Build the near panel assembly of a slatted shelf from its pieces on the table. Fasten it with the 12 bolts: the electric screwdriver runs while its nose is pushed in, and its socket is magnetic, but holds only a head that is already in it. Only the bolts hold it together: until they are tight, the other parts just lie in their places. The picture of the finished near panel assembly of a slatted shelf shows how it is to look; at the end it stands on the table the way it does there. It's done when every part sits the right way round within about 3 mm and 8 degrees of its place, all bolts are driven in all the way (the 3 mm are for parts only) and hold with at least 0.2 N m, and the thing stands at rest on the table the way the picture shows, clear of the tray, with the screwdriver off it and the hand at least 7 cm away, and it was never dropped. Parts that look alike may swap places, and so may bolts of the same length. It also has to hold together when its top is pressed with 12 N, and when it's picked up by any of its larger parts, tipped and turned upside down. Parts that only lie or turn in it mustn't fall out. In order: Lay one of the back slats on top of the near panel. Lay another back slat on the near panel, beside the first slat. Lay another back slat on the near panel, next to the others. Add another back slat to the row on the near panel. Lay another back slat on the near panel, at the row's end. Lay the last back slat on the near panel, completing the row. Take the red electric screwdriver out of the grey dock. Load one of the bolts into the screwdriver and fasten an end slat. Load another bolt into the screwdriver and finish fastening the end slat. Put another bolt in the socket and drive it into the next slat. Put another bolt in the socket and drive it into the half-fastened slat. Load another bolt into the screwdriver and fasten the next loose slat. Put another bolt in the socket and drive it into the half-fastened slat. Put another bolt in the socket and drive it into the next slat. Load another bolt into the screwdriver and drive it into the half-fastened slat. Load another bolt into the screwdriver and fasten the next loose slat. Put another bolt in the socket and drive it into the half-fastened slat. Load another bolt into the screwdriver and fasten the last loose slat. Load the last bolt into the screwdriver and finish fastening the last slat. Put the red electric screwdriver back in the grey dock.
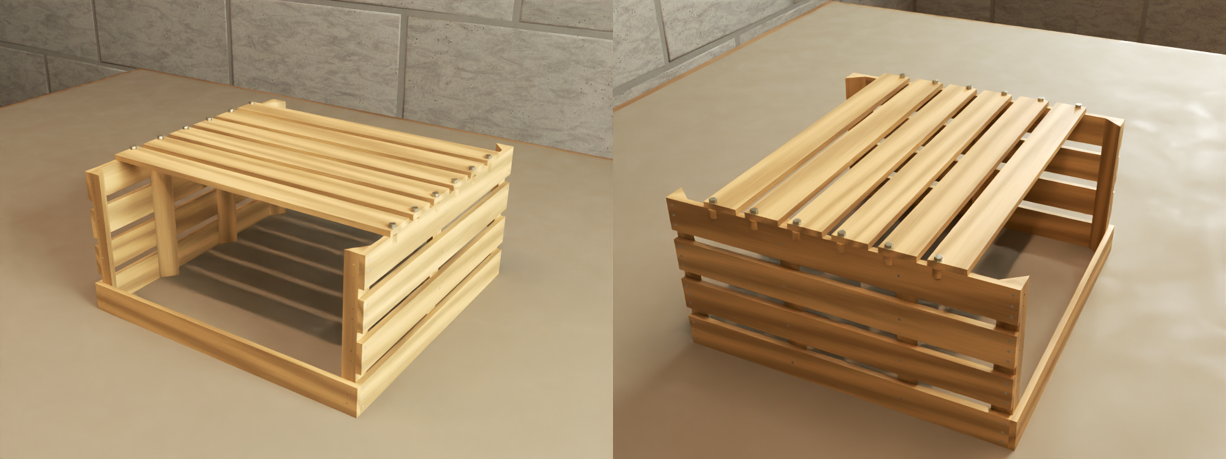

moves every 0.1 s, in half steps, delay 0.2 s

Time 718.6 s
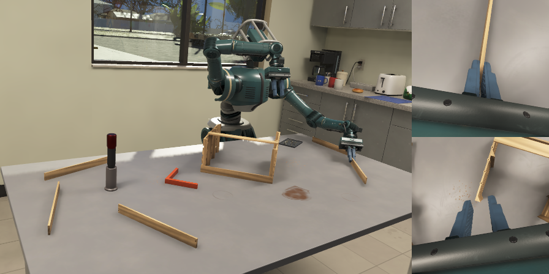C517 R588572670513592462404502472025e507528703 L696647682490562422401499512005e675624794

R414462454497522487500 L478426504e509488500
R412464457497524487500 L469424504
R414466458498524486500 L458418503
R414470458501524485500 L453416505
R410476461501522485500 L448418505
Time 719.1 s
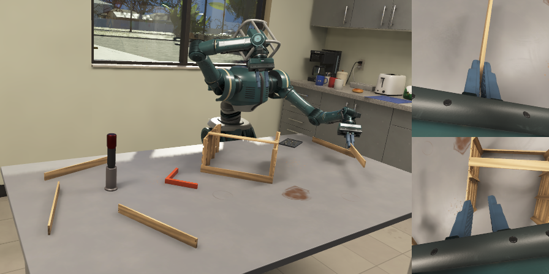C517 R566562658515589458401513492025e489534705 L689627683491562422401499511005e678619794

R408482469502522483500 L450420506500500500500
R410488474506522480500 L451424504498500499500
R414498479506524479500 L449428503497500496500
R422512485509522473500 L446428500496498494500
R437526488513520471500 L443428498493496492500
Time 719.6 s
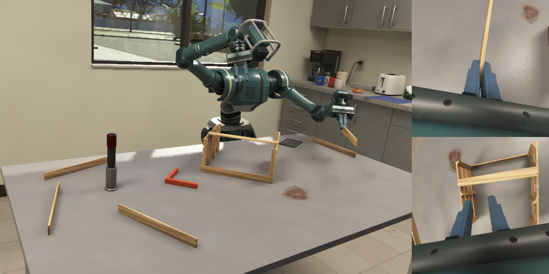C517 R541558650522588457406530514025e474546709 L675606685492561421401501511005e680613791

R466538487516514468500 L440432499490496488500e490484470
R501548489518508469500 L441438501489496486500
R536548496516500472500 L436438501489496486500
R563542500514494478500 L433438500488496483500
R584534507508488484500 L433444500487494482500
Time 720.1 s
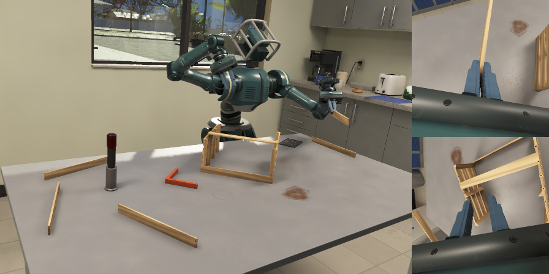C517 R536568647543584467420552529025e466561710 L659588685502555416401512506005e678608783

R595528512504486488500e522480482 L428454499487494482500
R600520520499484493500 L420466498488494480500
R603516523498484495500 L414478497487494478500
R603514523495482497500 L415494499487494478500e473478464
R601514522492482498500 L419510501487494478500e489464474
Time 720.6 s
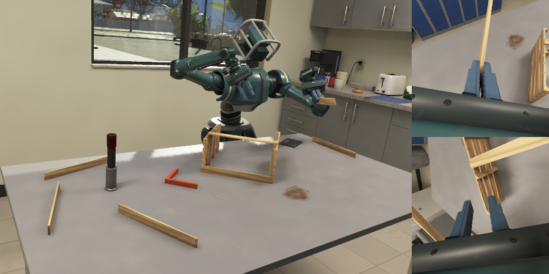C517 R561575651554581476422559521025e473555705 L639577684516543411405531498005e672602772

R596512527491482500500 L428530501486494479500e497458480
R593512534488484501500 L436548499488494480500e499440484
R591512542486484502500e548466484 L444562496491494482500e498402481
R589514545483482503500 L453566496493496483500e487378478
R587520549482484504500 L469564500496496487500e475398478
